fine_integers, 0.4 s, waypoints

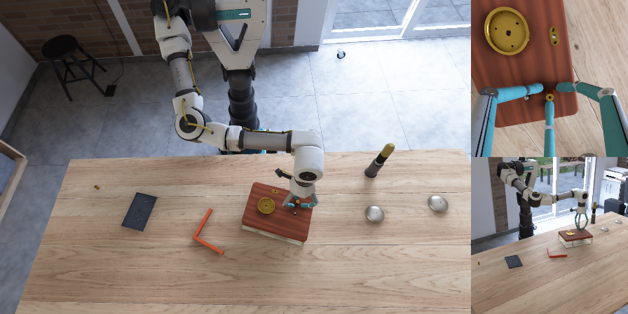R 527 205 844, 0 0 -100, -53 85 0, 27, tips 0 -19 199, 17 10 199, -17 10 199. Base. Camera 880 70 1808, -49 -8 -86, -2 100 -9
52678,20493,84395,-8620,30195,-12,2662,0,-1919,19928,1708,985,19906,-1750,1015,19912,0,0,0

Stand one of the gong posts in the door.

52652,20460,85031,-8619,30198,-15,3191,0,-2160,19956,2050,1210,20042,-1791,1055,19875,0,17,0
